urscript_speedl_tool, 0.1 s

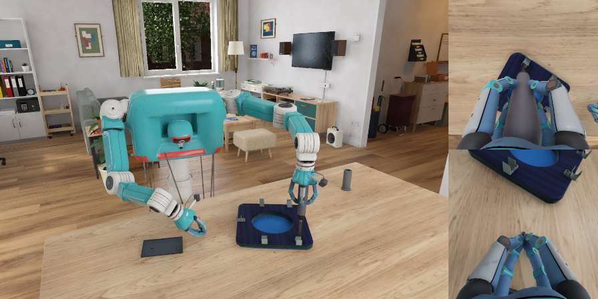R -93 659 998, 65 73 21, -12 37 -92, 0, tips 0 -4 123, 5 0 123, 0 6 124, -6 0 124. L 265 517 961, 0 100 1, -30 1 -96, 22, tips 0 17 122, 18 0 122, 0 -18 122, -17 0 122. Base. Camera 703, -1 32 95, 100 2 0

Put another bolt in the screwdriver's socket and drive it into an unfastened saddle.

speedl(in_tool([0.005, -0.005, 0.010, 0.03, 0.03, 0.18]), a=5) # right
rq_move(255) # right
set_thumb([0.000, 0.000, 0.000]) # right
set_index([0.000, 0.000, 0.000]) # right
set_middle([0.000, 0.000, 0.000]) # right
set_ring([0.000, 0.000, 0.000]) # right
speedl(in_tool([0.000, 0.000, 0.000, 0.00, 0.00, 0.00]), a=5) # left
rq_move(241) # left
set_thumb([0.000, 0.000, 0.000]) # left
set_index([0.000, 0.000, 0.000]) # left
set_middle([0.000, 0.000, 0.000]) # left
set_ring([0.000, 0.000, 0.000]) # left
set_base([0.000, 0.000, 0.00])
